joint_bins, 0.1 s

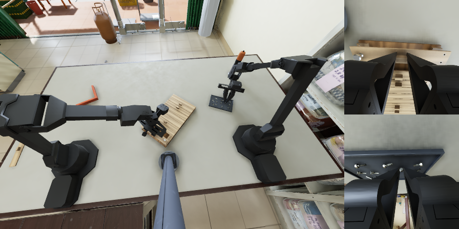R joints 4 22 111 15 81 19, 335 -400 17, -55 22 -80, -37 -93 0, 6. L joints 77 18 100 0 62 -145, 152 68 49, 0 1 -100, 67 74 0, 17. Head -6 60. Camera -94 -7 652, 50 -5 -87, -10 -100 0

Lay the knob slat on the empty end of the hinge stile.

128 128 128 128 128 128 7 128 129 128 128 126 128 47 128 128
